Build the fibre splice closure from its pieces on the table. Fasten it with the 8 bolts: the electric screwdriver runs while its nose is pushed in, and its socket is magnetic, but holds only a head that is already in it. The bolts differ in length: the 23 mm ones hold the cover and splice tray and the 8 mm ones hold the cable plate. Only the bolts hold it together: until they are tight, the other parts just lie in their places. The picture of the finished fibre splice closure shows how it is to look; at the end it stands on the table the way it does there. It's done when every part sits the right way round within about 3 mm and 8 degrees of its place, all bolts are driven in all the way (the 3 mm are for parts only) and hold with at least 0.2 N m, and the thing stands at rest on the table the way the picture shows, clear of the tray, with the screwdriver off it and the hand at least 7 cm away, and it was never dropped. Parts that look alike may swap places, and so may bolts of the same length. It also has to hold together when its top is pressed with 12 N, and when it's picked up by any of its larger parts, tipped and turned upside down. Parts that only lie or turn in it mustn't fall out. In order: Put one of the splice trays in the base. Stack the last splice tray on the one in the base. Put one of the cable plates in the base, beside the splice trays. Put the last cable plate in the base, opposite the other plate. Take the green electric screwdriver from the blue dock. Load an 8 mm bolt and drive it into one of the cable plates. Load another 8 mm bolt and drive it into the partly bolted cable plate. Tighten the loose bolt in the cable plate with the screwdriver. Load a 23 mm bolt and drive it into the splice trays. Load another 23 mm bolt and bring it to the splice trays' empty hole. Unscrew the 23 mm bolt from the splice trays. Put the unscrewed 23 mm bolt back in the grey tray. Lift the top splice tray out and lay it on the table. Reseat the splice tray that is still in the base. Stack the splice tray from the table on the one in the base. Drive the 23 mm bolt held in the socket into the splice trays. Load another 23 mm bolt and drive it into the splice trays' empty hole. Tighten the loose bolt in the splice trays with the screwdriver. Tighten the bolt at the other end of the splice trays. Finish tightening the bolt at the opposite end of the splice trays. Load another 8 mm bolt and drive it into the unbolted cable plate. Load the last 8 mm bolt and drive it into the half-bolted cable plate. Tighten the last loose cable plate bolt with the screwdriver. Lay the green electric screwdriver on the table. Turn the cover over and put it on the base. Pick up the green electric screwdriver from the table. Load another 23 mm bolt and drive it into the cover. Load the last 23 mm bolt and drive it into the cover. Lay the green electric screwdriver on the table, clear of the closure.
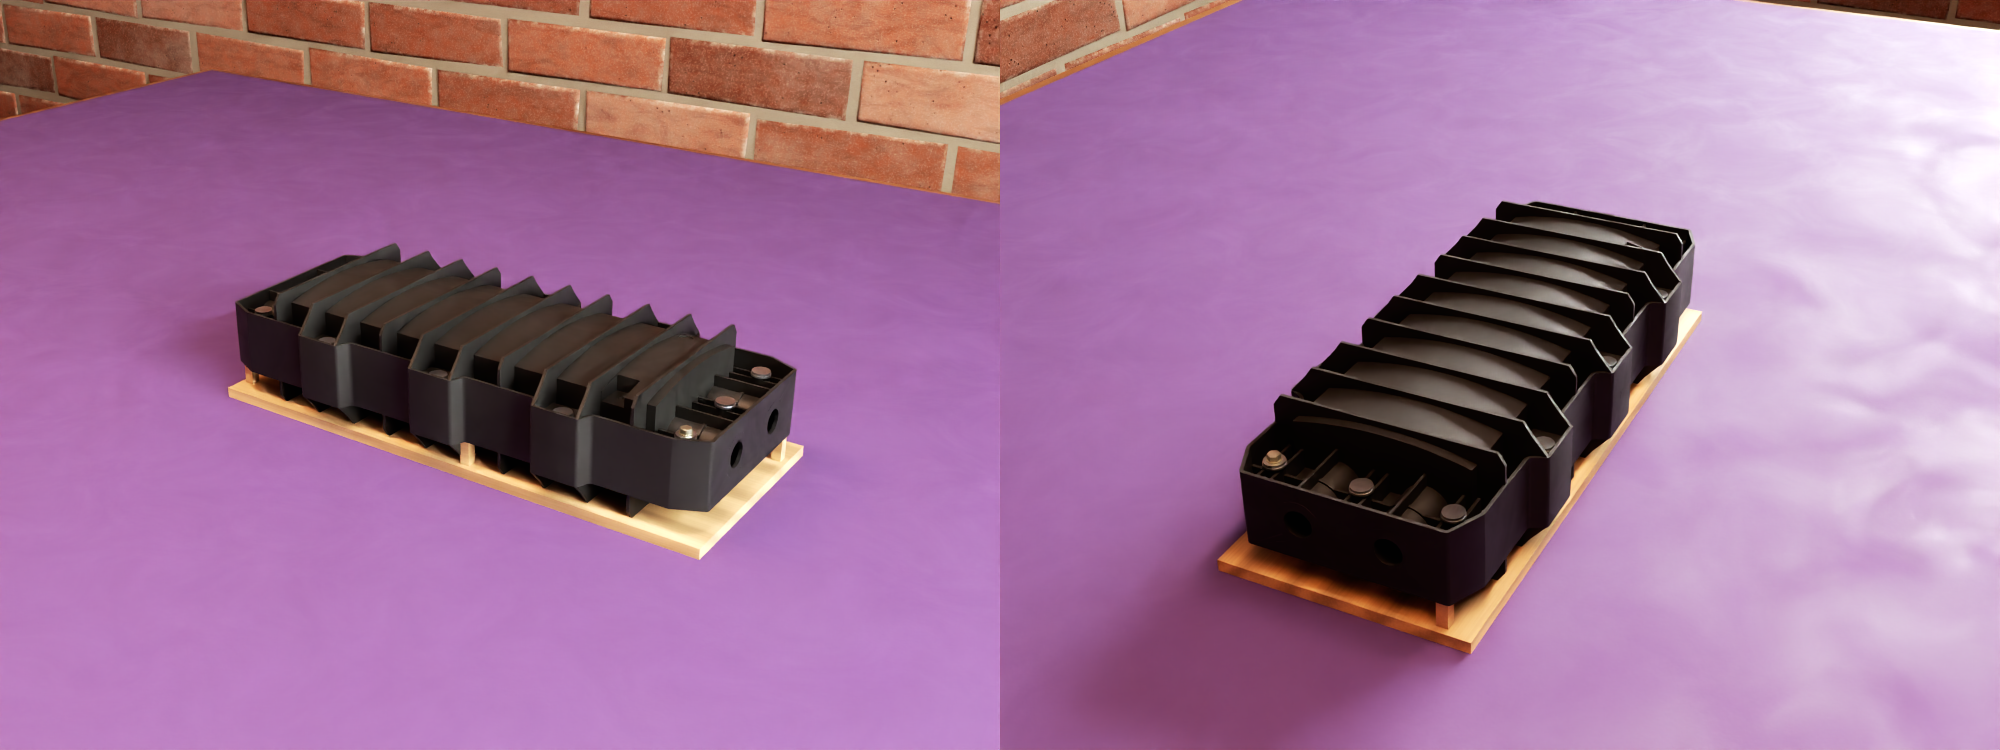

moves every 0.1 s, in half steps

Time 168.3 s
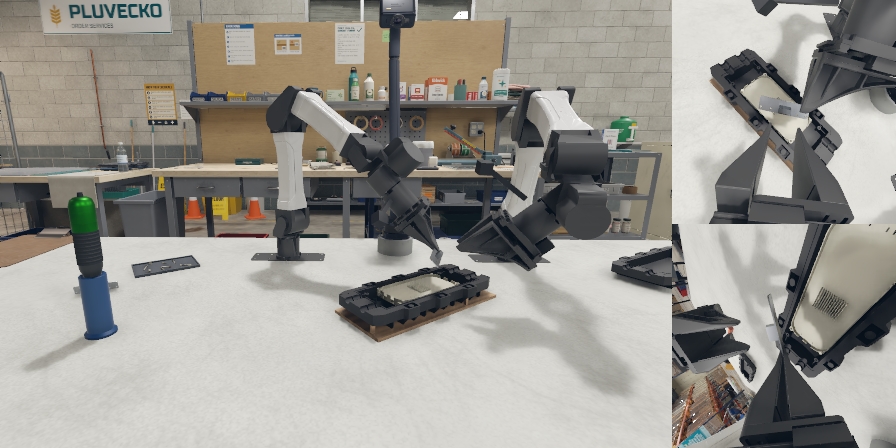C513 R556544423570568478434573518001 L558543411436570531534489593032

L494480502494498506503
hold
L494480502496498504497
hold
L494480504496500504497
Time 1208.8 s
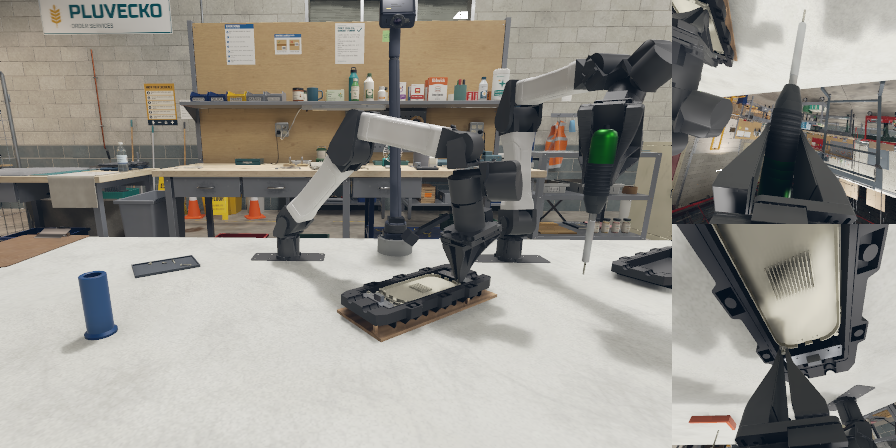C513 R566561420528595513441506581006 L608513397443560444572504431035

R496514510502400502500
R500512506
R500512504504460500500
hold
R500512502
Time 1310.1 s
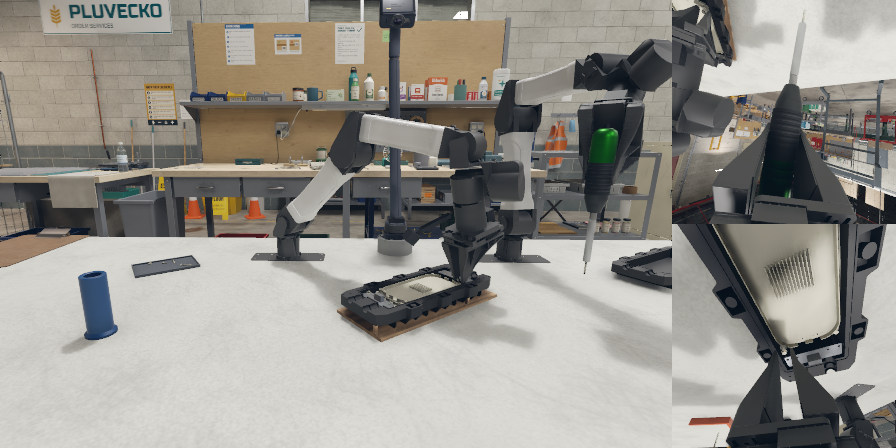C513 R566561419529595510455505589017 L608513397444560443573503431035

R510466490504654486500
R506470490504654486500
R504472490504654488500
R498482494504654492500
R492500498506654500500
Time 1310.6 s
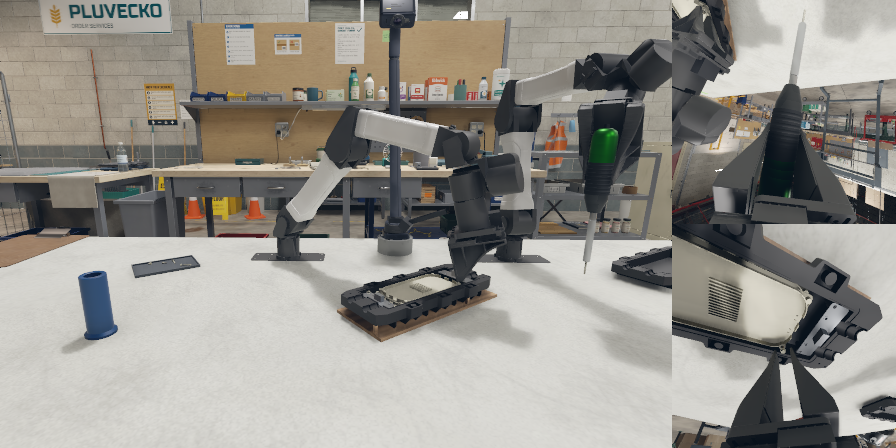C513 R566560419529595490534500594017 L608513397444560443573503431035

R488512504508654506500
R486510506506654506500
R486510508506654506500
R484508510506654508500
R488508510504652506500
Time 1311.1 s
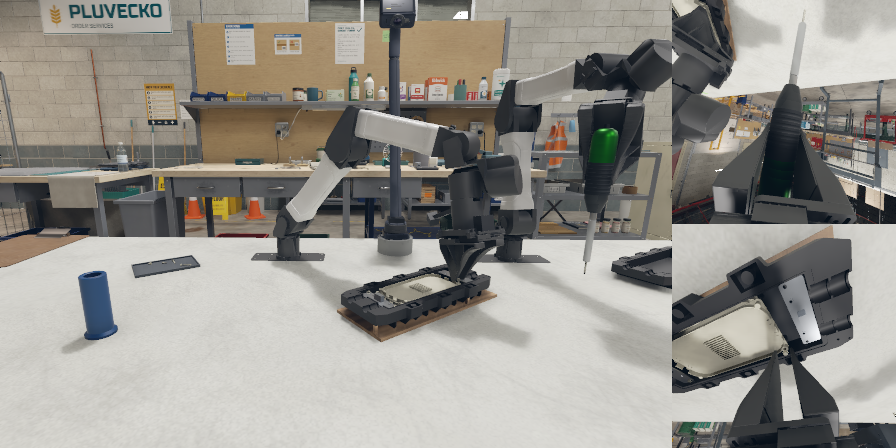C513 R564561420515596477589497546017 L608513397444560443573503431035

R490512510504650508500
R488518512504646508500
R490520510506636510500
R492520506504616508500
R498518502
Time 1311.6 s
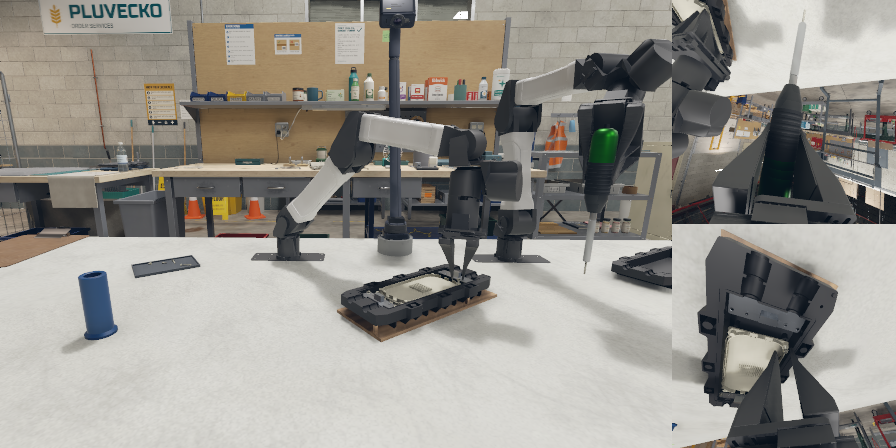C513 R564561421494597477593497464017 L608513397444560443573503431035

R498518500
hold
R498514502
hold
R498512502
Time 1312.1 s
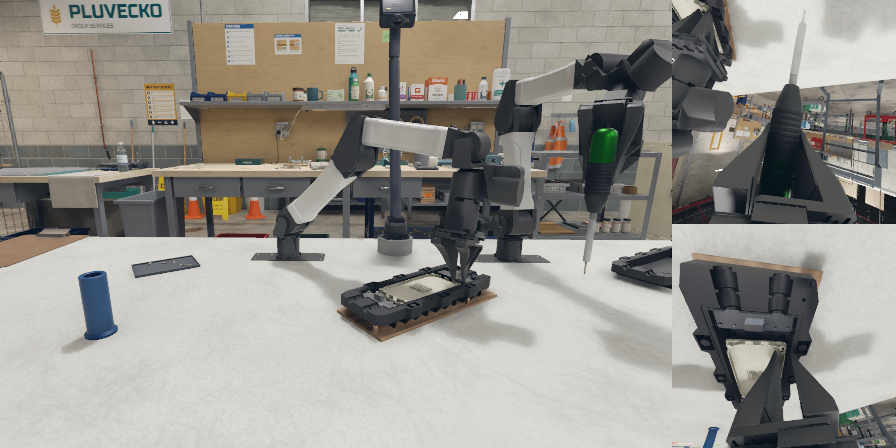C513 R564561421489597480584498446017 L608513397444560443573503431035

hold
hold
hold
hold
hold
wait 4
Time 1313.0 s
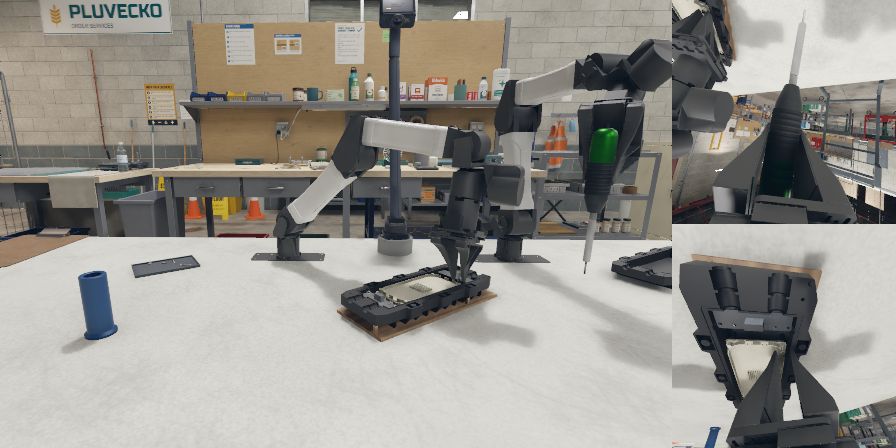C513 R564561421489597480583498445017 L608513397444560443573503431035

hold
hold
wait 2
R498514502500502506483
hold
hold
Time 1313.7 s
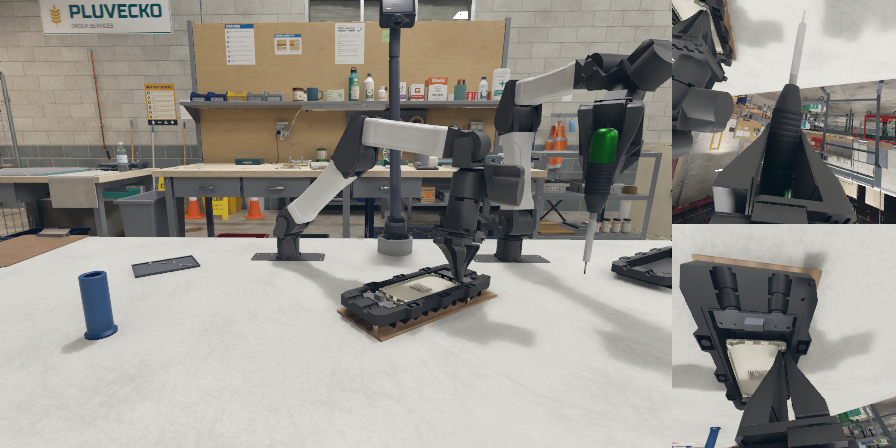C513 R564561421489597479583498445006 L608513397444560443573503431035

hold
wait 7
R498514502
hold
hold
hold
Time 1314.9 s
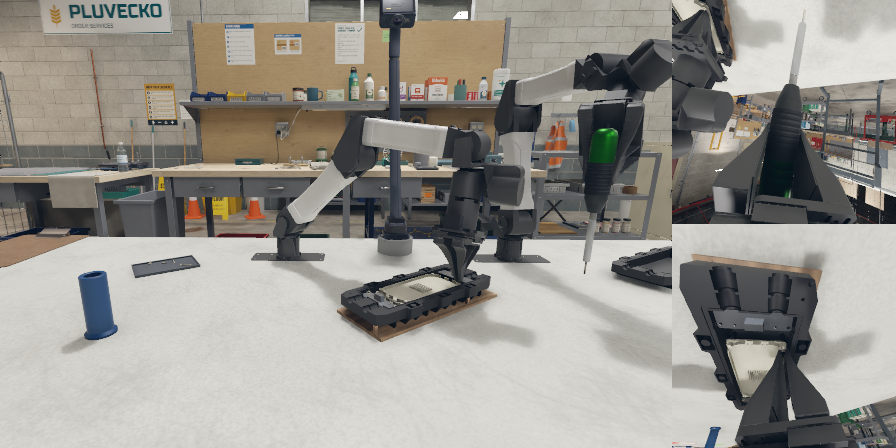C513 R564561421489597479583498445006 L608513397444560443573503431035

R500510500500496504500
R508494492496472496500
R516476484492440490500
R520472480488402488500
R520470478484372488500
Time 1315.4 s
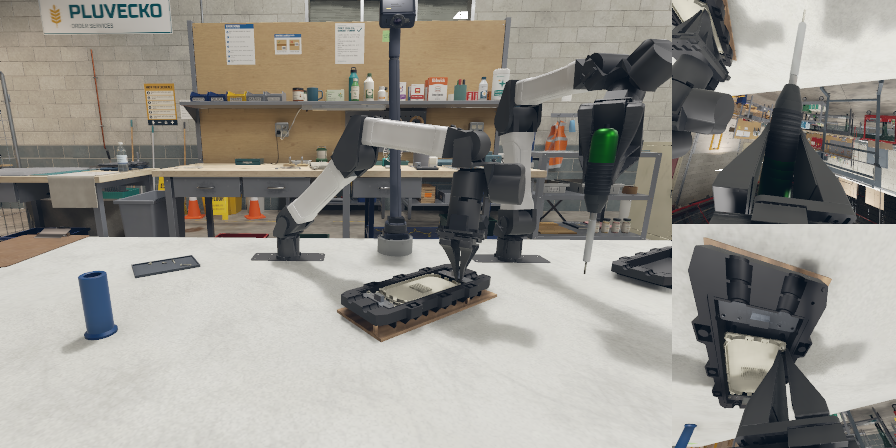C513 R564561420494597477593497464006 L608513397444560443573503431035

R522472480482354488500
R522472480480346488500
R520472482480344490500
R520472484480344490500
R518472488480346490500
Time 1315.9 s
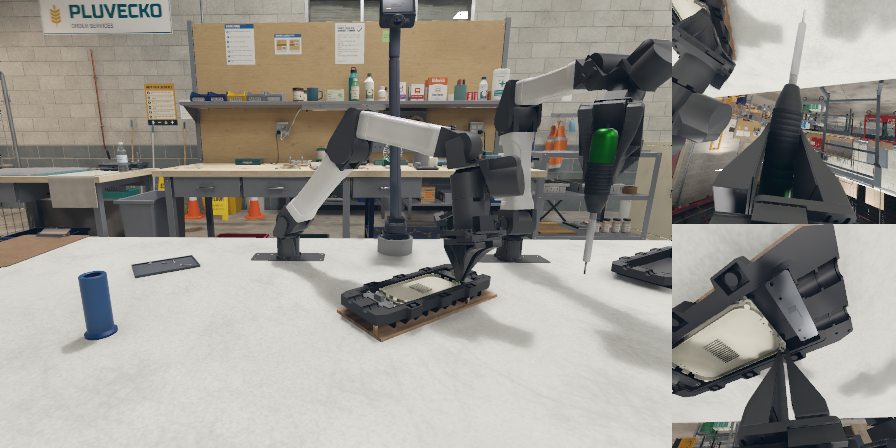C513 R565561419515596476590497543006 L608513397444560443573503431035

R516472490482346490500
R516474492482348490500
R512478496484348492500
R506494502490348494500
R498510508496348498500
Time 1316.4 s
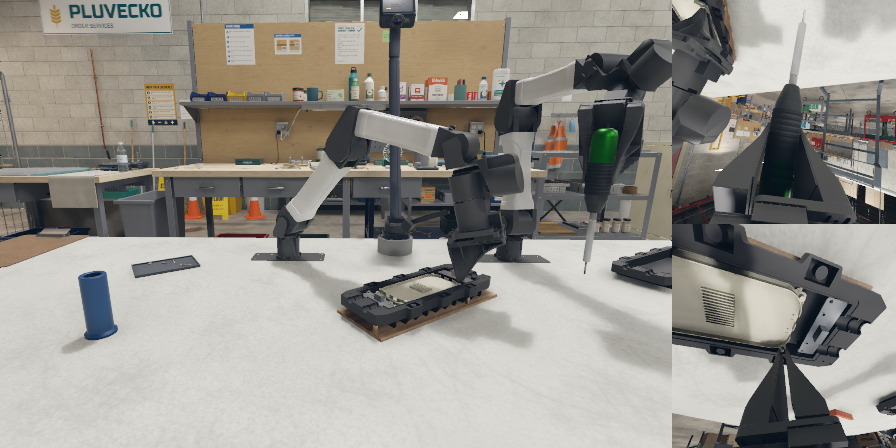C513 R566561419530595490530500595006 L608513397444560443573503431035

R494514512498348500500
R492514514498348500500
R492514516500350502500
R490512516500352502500
R492512516500362502500
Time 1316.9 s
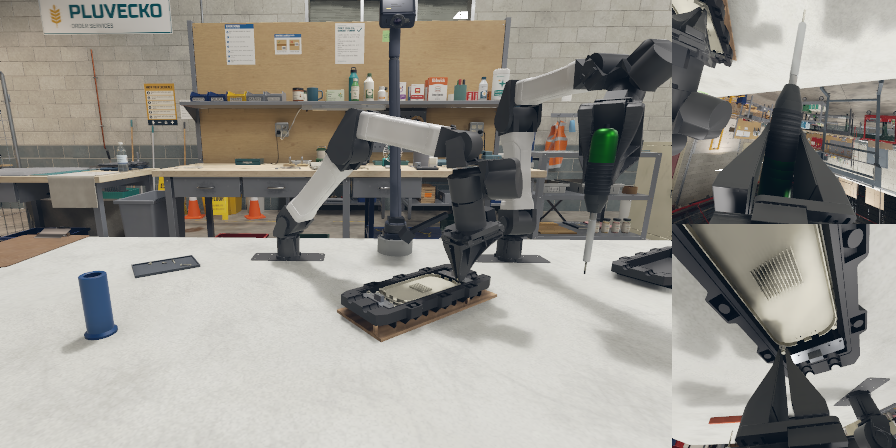C513 R566561420531595509459505591006 L608513397444560443573503431035

R492512514502376500500
R496512508502408500500
R500512502
hold
hold
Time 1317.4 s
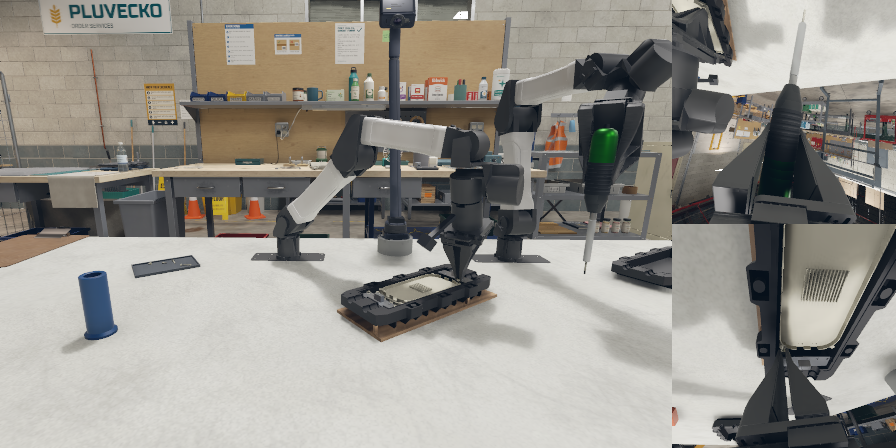C513 R566561420523595521419507558006 L608513397444560443573503431035

R500510500504490500500
hold
hold
hold
hold
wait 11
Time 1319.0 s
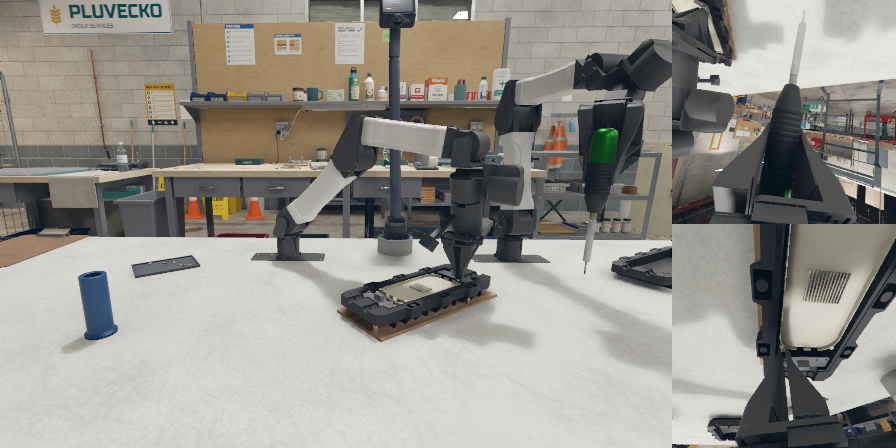C513 R566561421522595521418507556006 L608513397444560443573503431035

hold
hold
hold
R500512500504498500514
R500512500504498500511
hold
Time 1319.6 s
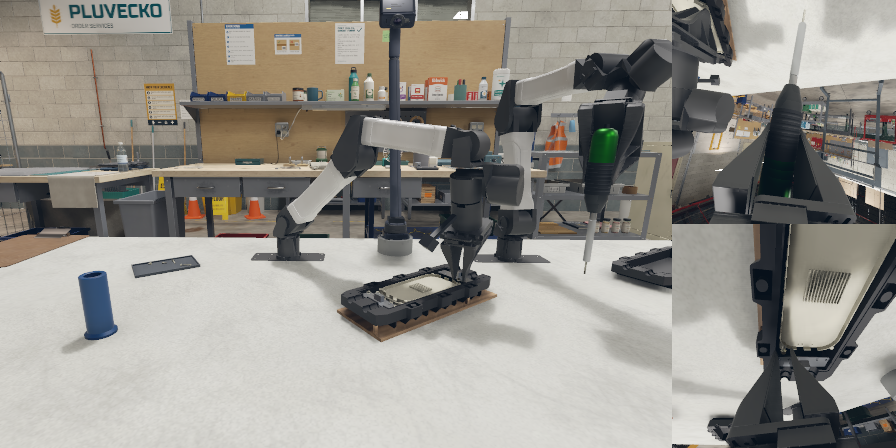C513 R567561420522595521418507556017 L608513397444560443573503431035

hold
hold
hold
hold
hold
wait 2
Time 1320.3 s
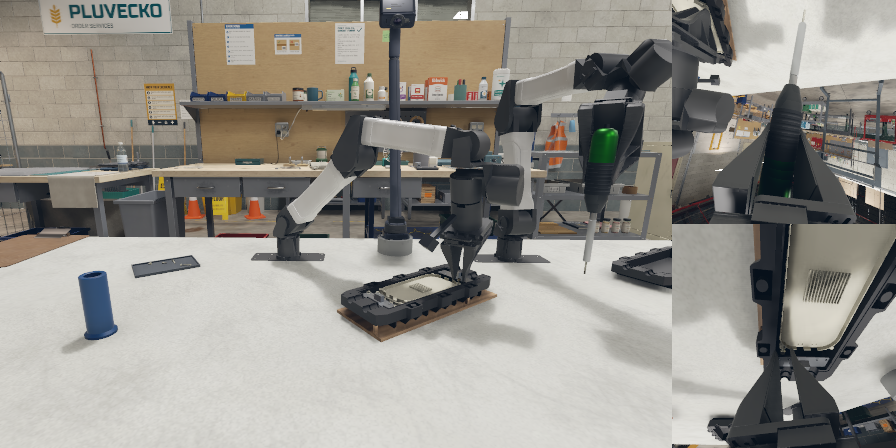C513 R567561420522595521418507556017 L608513397444560443573503431035

hold
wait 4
R504502496502514498500
R510484490496542496500
R514472484496578492500
R516468482496612490500
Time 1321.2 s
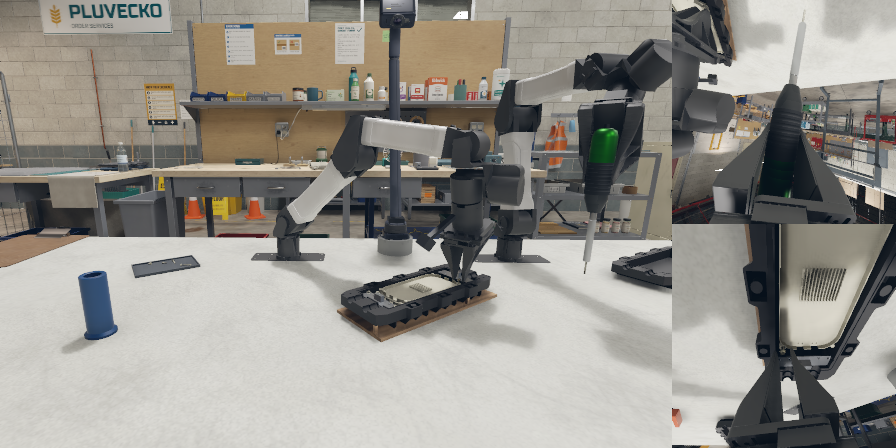C513 R567561420524595519424506564017 L608513397444560443573503431035

R514464482498634490500
R512464482502648488500
R512466486502652488500
R508470490504654488500
R506472494504654488500
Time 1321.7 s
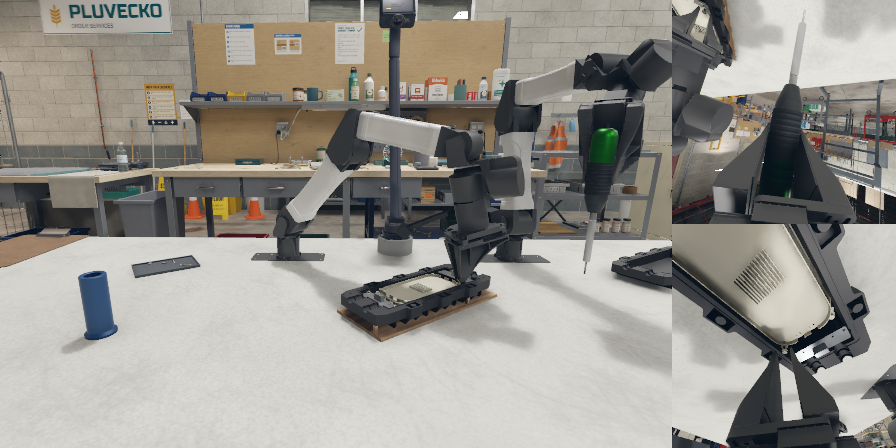C513 R566560419531595501488503599017 L608513397444560443573503431035

R504474496504652488500
R500484500504652492500
R496502504506652500500
R492510506506652504500
R490508506506654506500
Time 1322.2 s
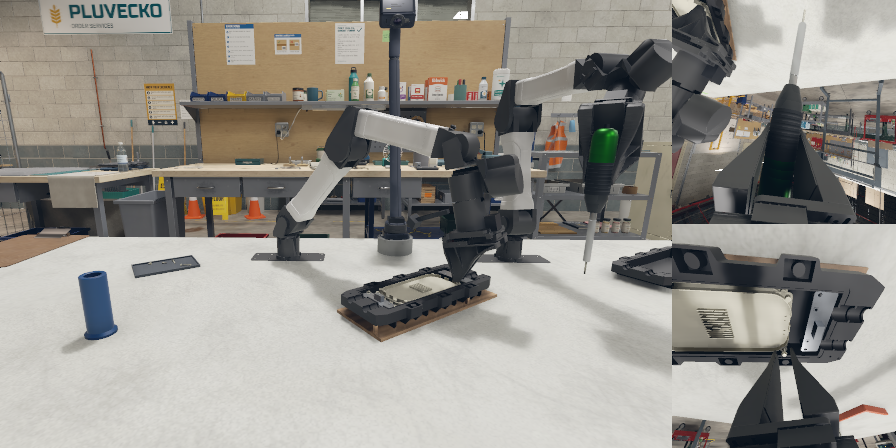C513 R565561420523596483564498577017 L608513397444560443573503431035

R488508508506654506500
R486508510506654508500
R488510508504652508500
R486514510506652508500
R486518510506644510500
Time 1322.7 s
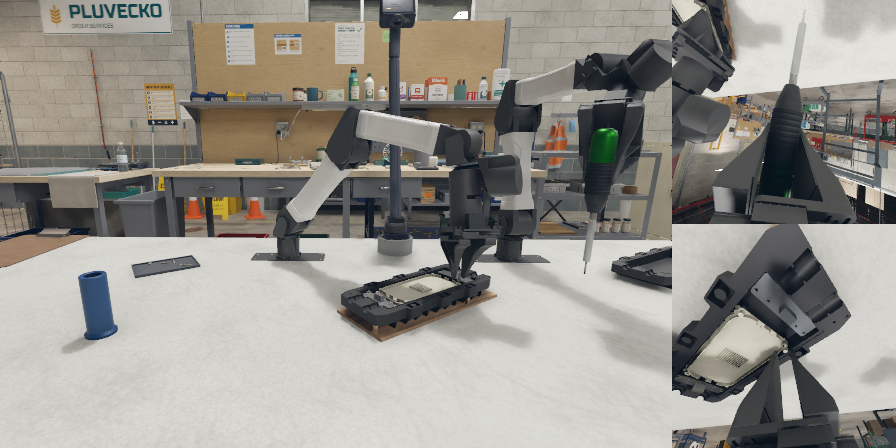C513 R564560420505597475600496506017 L608513397444560443573503431035

R488520510504636510500
R492518506504612508500
R496518504
R498516502
R500514500500526506500
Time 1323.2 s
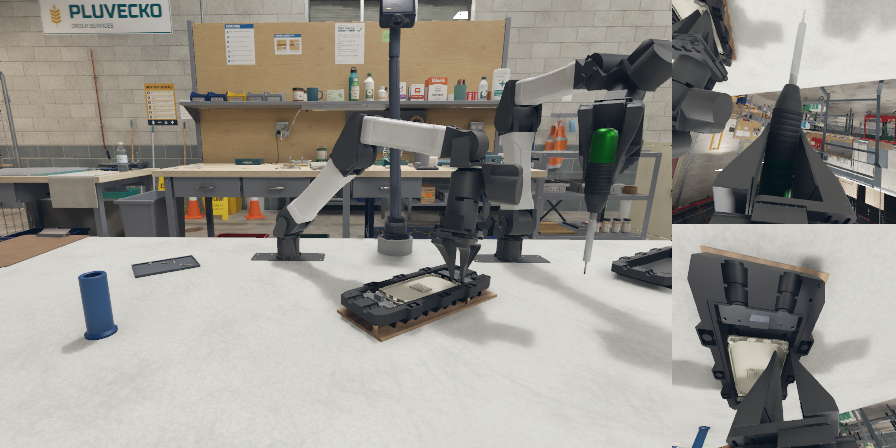C513 R564561421490597479586498449017 L608513397444560443573503431035

hold
hold
hold
hold
hold
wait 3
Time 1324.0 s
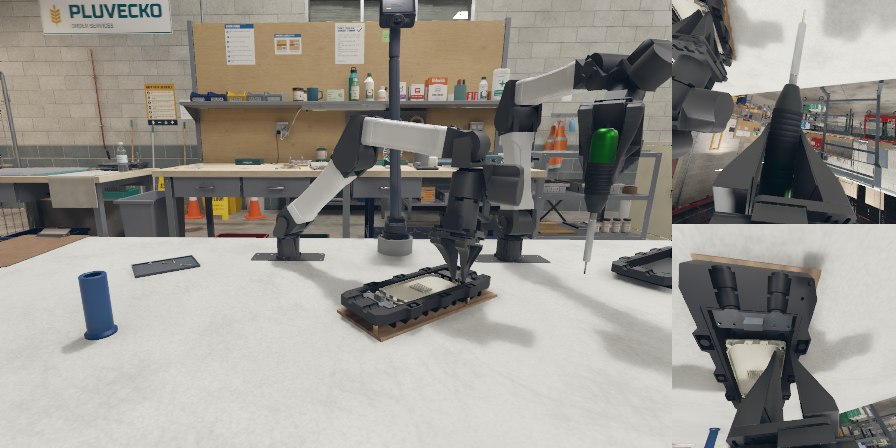C513 R564561420490597479583497445017 L608513397444560443573503431035

hold
hold
hold
hold
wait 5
R496514504502502506483
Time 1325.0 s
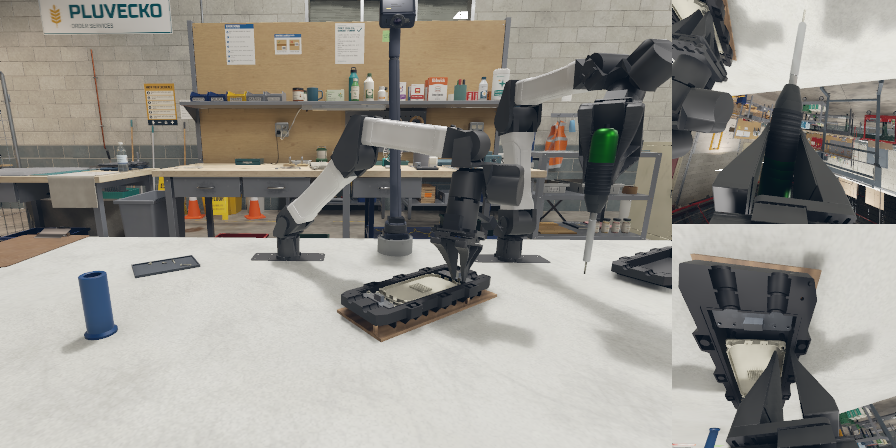C513 R564561420490597479583497445017 L608513397444560443573503431035

hold
hold
hold
hold
hold
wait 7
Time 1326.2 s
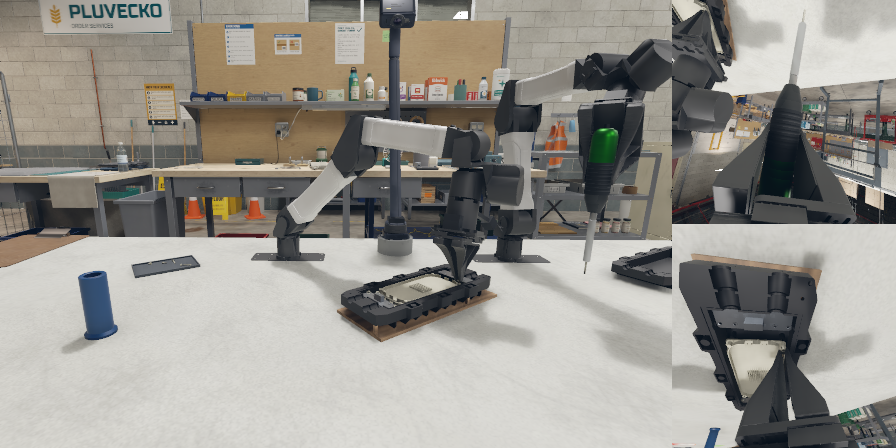C513 R564561420490597479583497445006 L608513397444560443573503431035

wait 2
R498510502500496504500
R506492494496472498500
R514476484492440490500
R516472480488402488500
R518470478484372488500
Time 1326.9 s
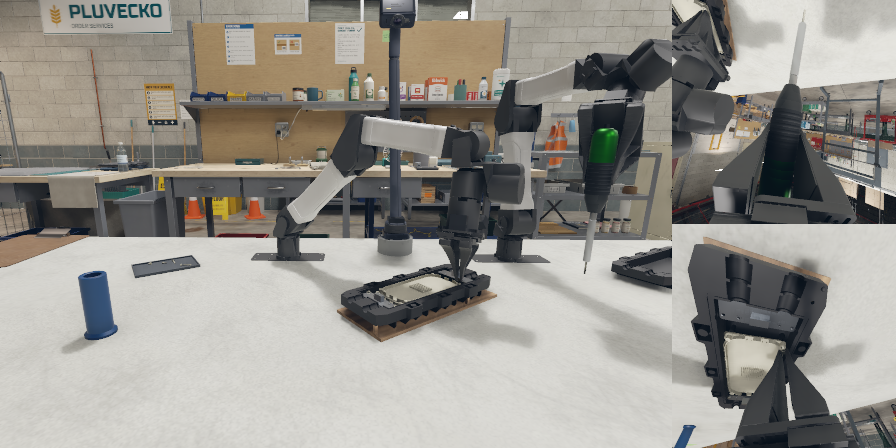C513 R564561419493597477591497459006 L608513397444560443573503431035

R520472480482356488500
R520472482482348490500
R518472484480346490500
R518472486480344490500
R516474490480346490500
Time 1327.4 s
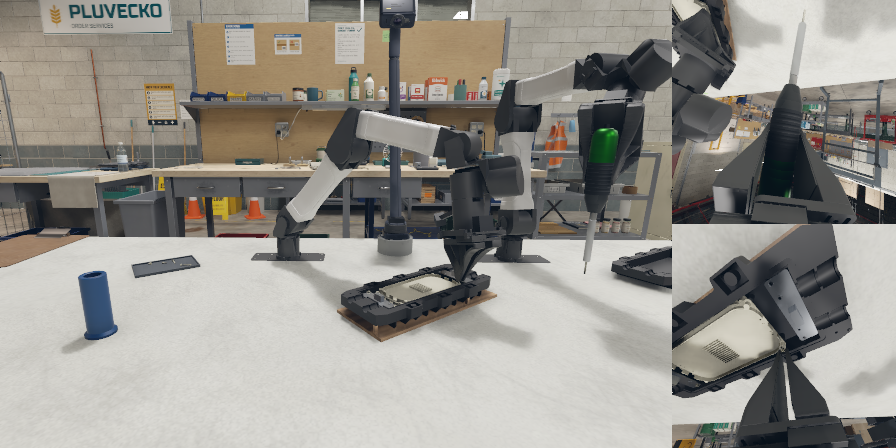C513 R565560419516596476590496543006 L608513397444560443573503431035

R516478492482346492500
R518492490484348494500
R518506492488348496500
R510512500492348498500
R500512508498348500500
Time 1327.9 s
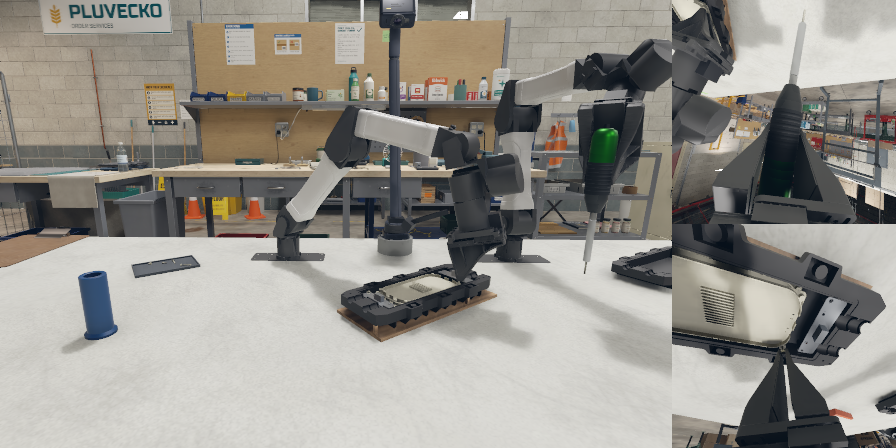C513 R566561419530595491530500595006 L608513397444560443573503431035

R496512512498348502500
R494512514500348502500
R494512518500350502500
R494512520500352500500
R494512520500360500500
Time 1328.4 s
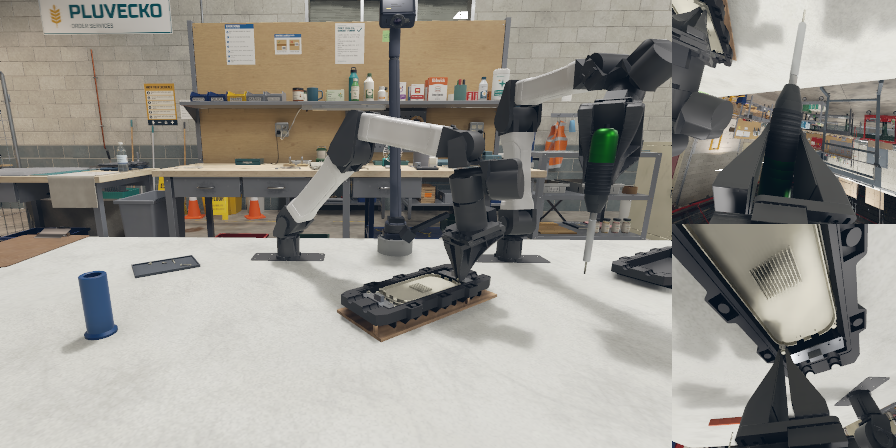C513 R567561420530595510459504591006 L608513397444560443573503431035

R496512518500374500500
R498512514502406500500
R502512508502438502500
hold
hold
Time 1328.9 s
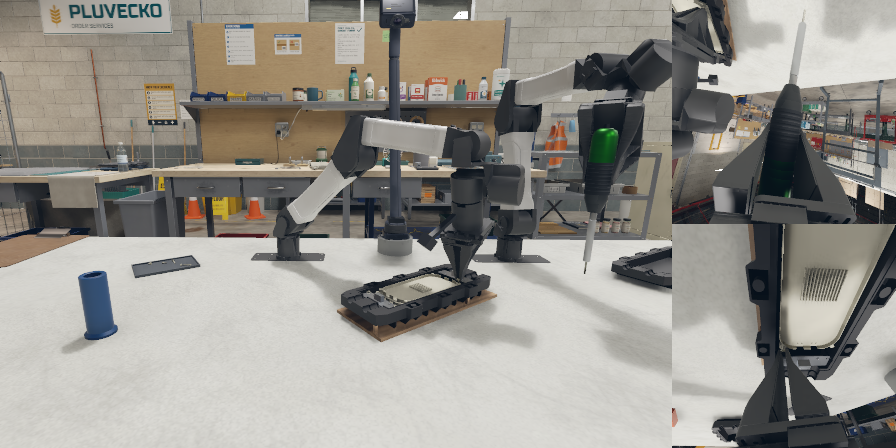C513 R567561421522595521419506558006 L608513397444560443573503431035

hold
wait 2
R502512502504496500500
hold
hold
R502512504
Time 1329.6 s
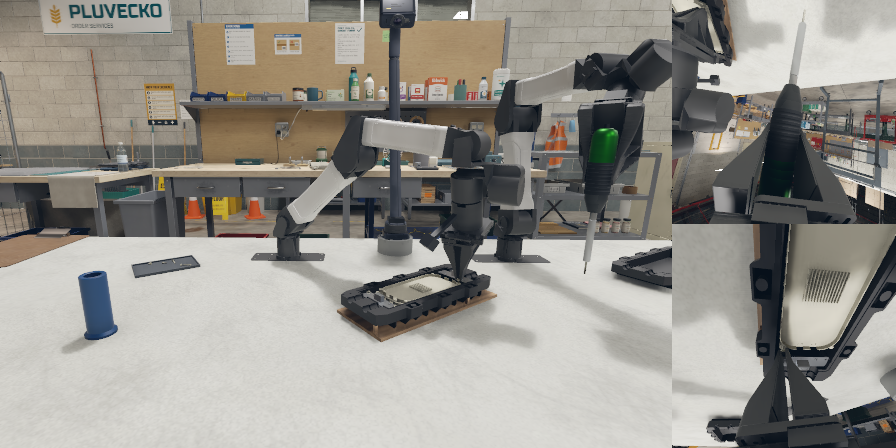C513 R567561421521595521417506556006 L608513397444560443573503432035

hold
hold
hold
hold
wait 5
R502512504504496502514
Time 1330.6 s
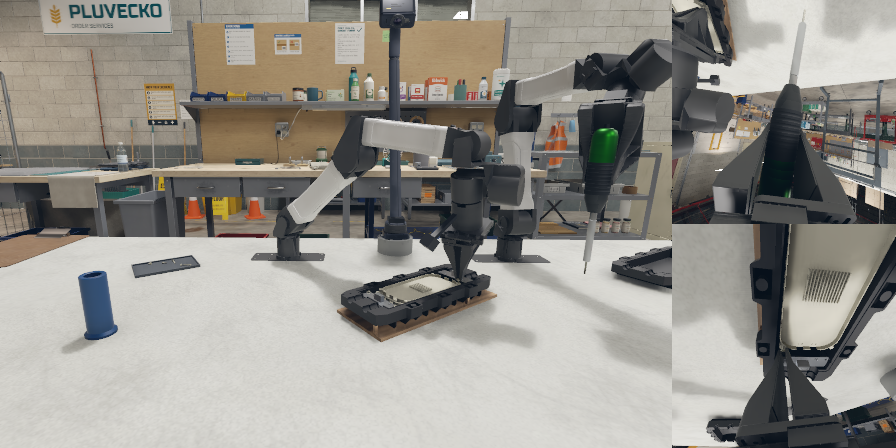C513 R567561421521595521417506556006 L608513397444560443573503432035

R502512504504496502511
hold
hold
hold
hold
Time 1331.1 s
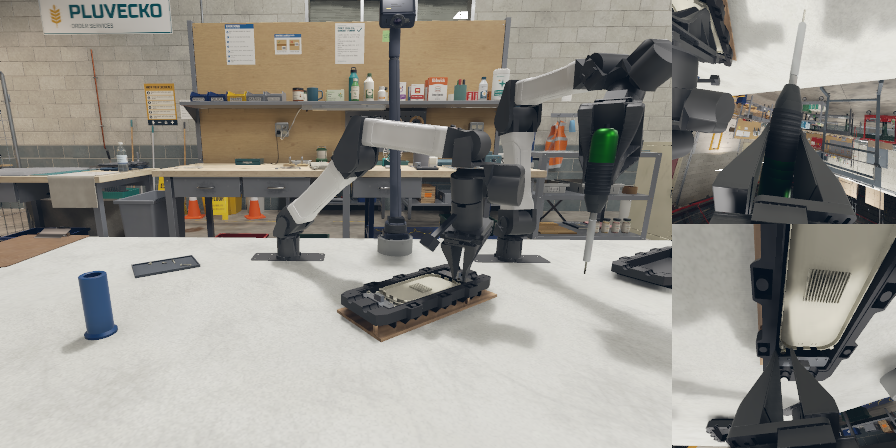C513 R567561421521595521417506556017 L608513397444560443573503432035

hold
hold
hold
hold
hold
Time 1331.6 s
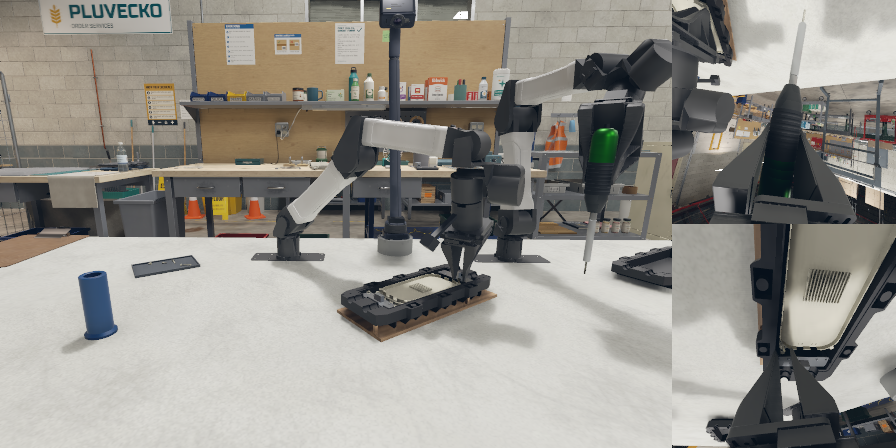C513 R567561421521595521417506556017 L608513397444560443573503432035

hold
hold
hold
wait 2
R502500496502514498500
R504480480496546494500
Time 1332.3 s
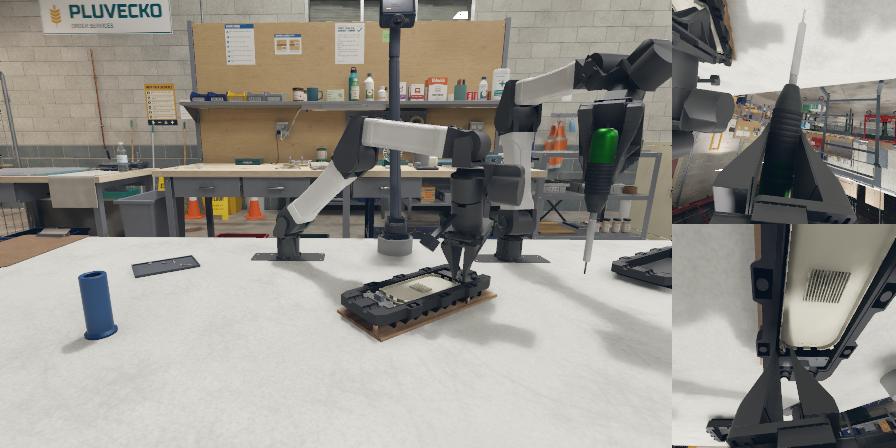C513 R567561421521595521417506556017 L608513397444560443573503432035

R507470472494582492500
R509466472496616490500
R510460474498638488500
R514462482500648486500
R514464488502652486500
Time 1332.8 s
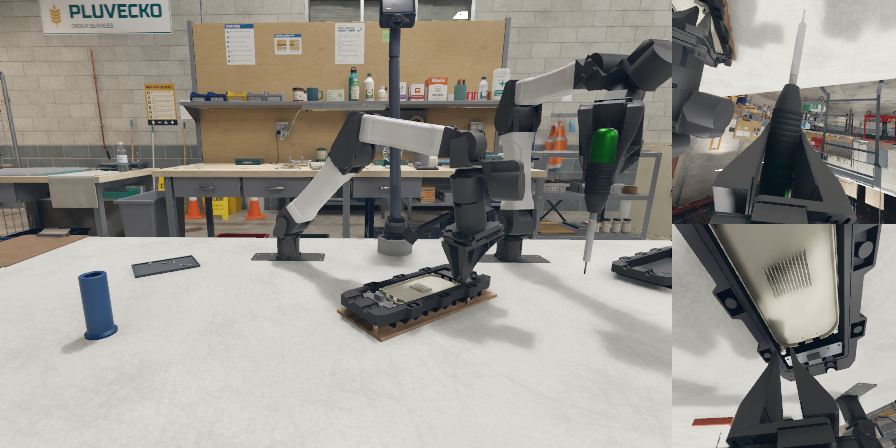C513 R566560419529595509457504590017 L608513397444560443573503432035

R512468490502654486500
R506472490504654488500
R504474490504654488500
R498484496504654492500
R492502502506654500500
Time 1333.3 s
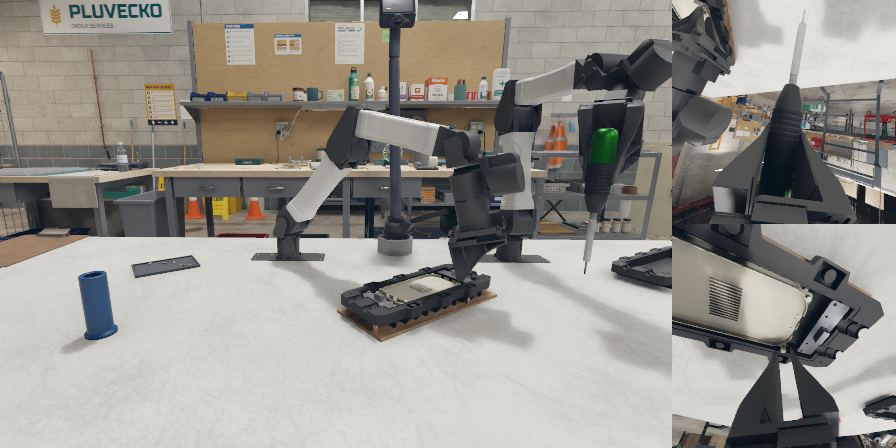C513 R566560419528595489536500593017 L608513397444560443573503432035

R488510506506654504500
R488508508506652504500
R486508510506652506500
R484508512506650506500
R486506512504650508500
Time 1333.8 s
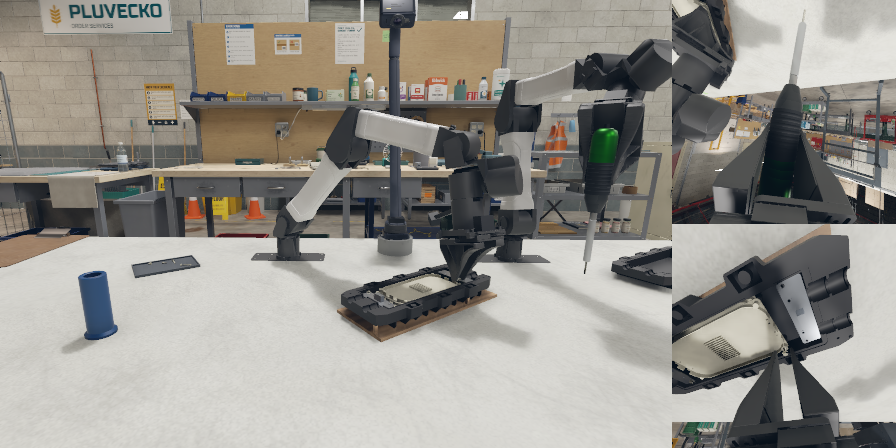C513 R564561420512596476593497537017 L608513397444560443573503432035

R488510510504650508500
R488516510504644508500
R488522510504636508500
R490522508504612508500
R498518504
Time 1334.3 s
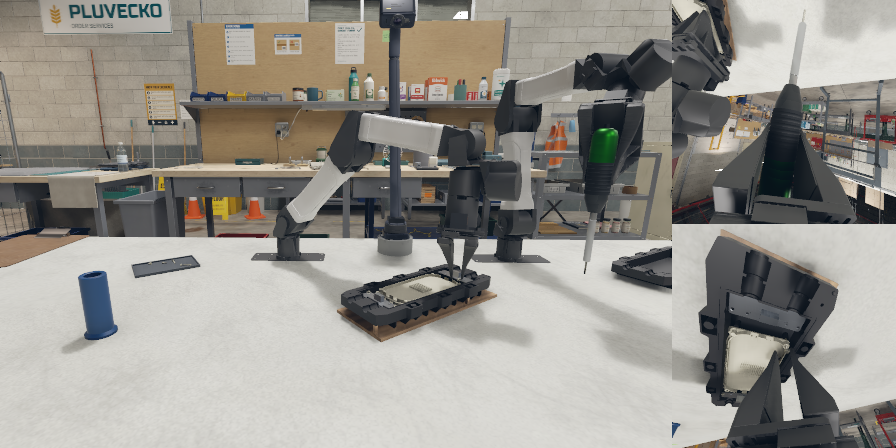C513 R563561421494597477593497462017 L608513397444560443573503432035

R502514500
hold
hold
hold
hold
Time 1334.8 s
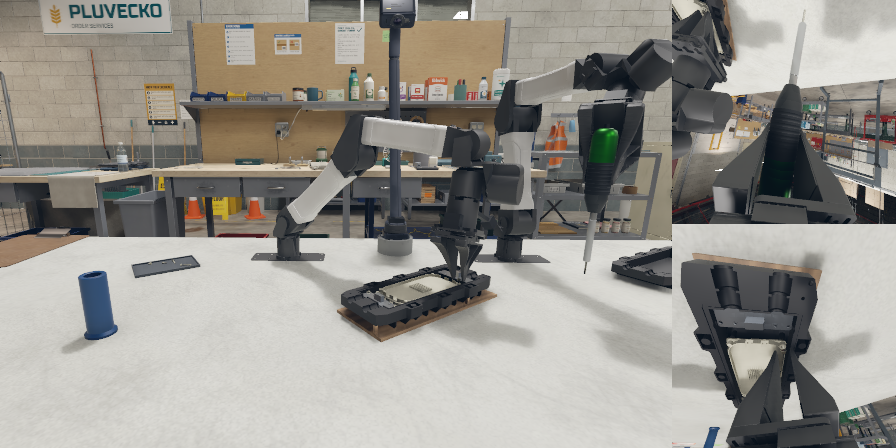C513 R564561421489597479584497445017 L608513397444560443573503432035

R498514504500502506500
hold
hold
hold
hold
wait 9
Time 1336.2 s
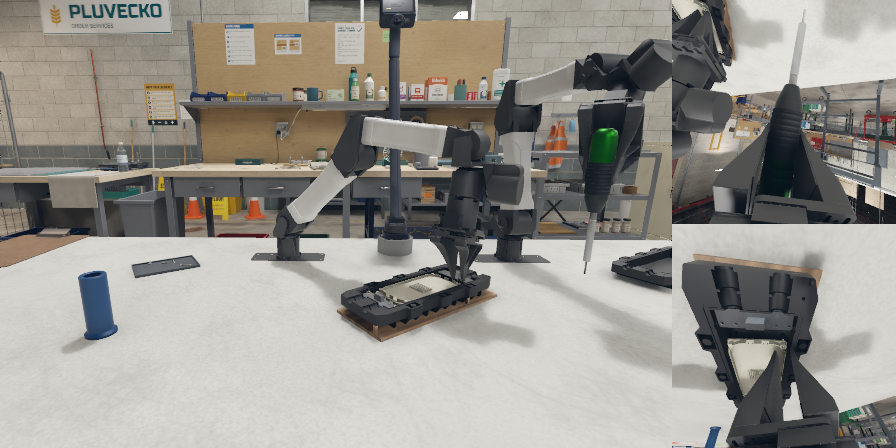C513 R564561421489597479583497445017 L608513397444560443573503432035

R498514502500502506483
hold
hold
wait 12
R498512502500500506500
R504500496498480500500
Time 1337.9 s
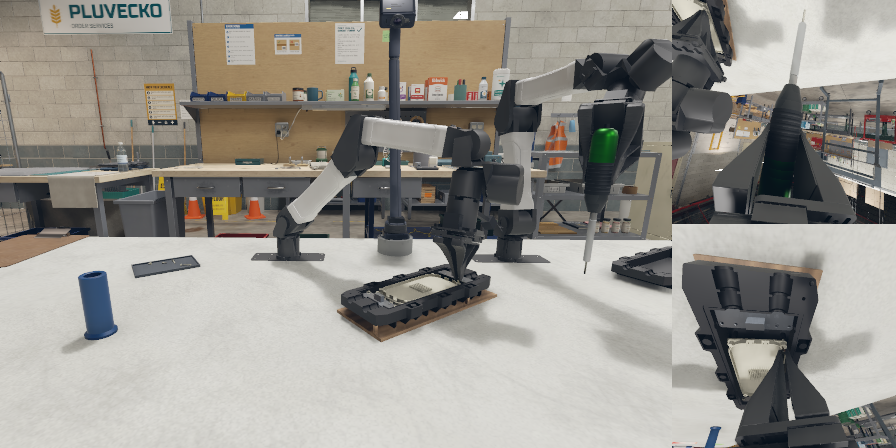C513 R564561421489597479583498445006 L608513397444560443573503432035

R514480486494450490500
R516474480488414488500
R518472478484380488500
R520472480482360488500
R520472480482348490500
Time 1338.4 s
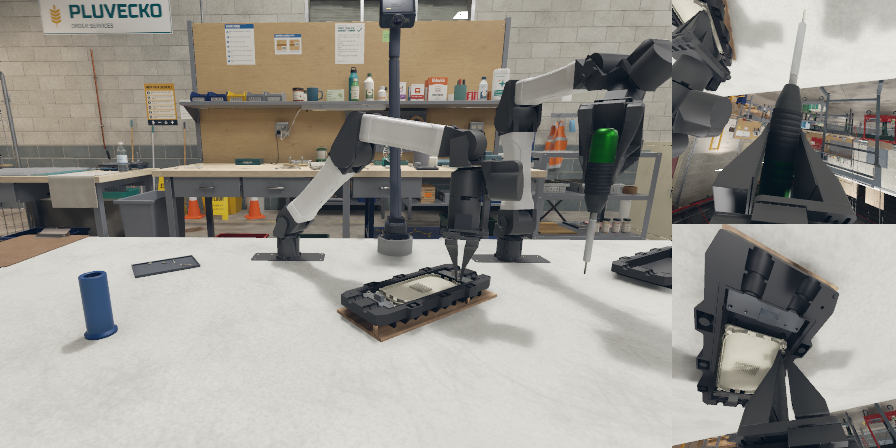C513 R564560419499597474598496482006 L608513397444560443573503432035

R520474482480346492500
R520474484480344492500
R518474488480346492500
R516476490482346492500
R514476492482346492500
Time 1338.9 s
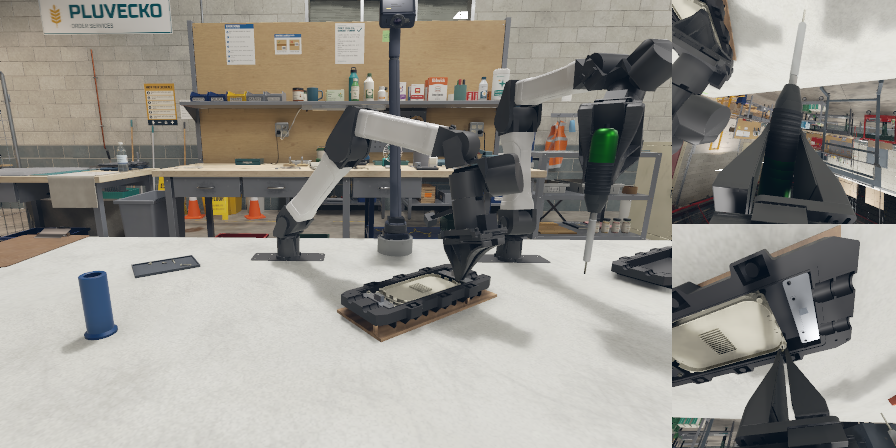C513 R565560419520595477580498560006 L608513397444560443573503432035

R514478496484346492500
R508490502490346494500
R502508508496348500500
R498514512500348502500
R496514514500348502500
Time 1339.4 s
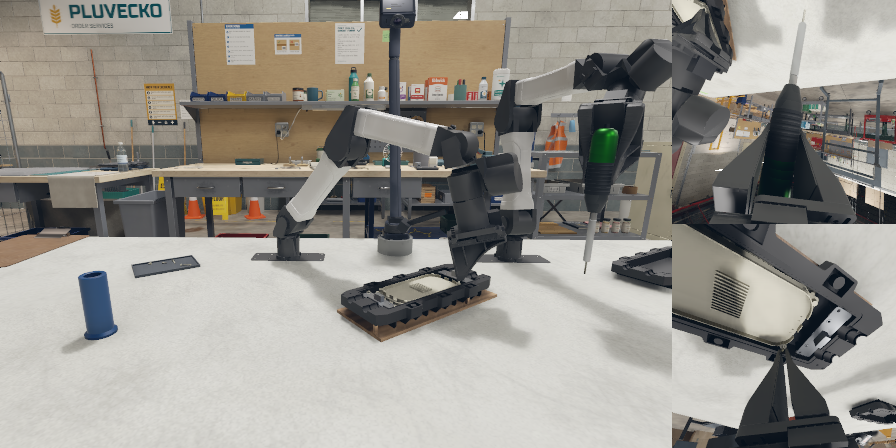C513 R566560419532595495511502599006 L608513397444560443573503432035

R496516516500350502500
R492518518500350502500
R492518518502358502500
R494514516502368500500
R498514510502396500500
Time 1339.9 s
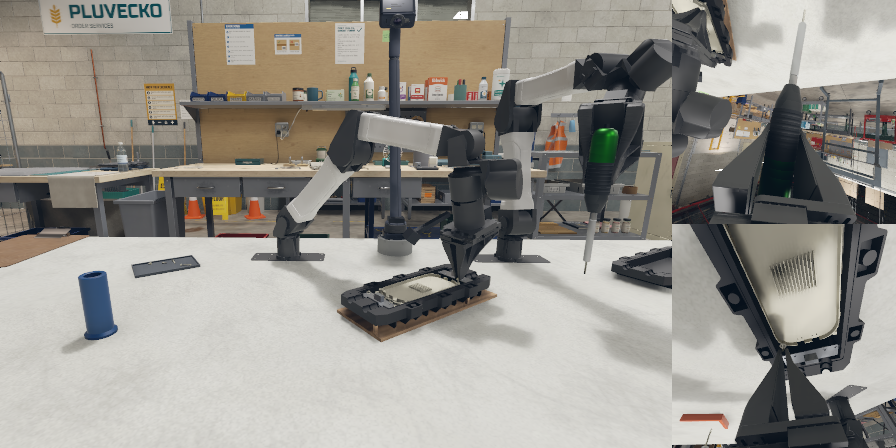C513 R566560420528595513443506582006 L608513397444560443573503432035

R500514504502430500500
R500514502
R500514500
hold
hold
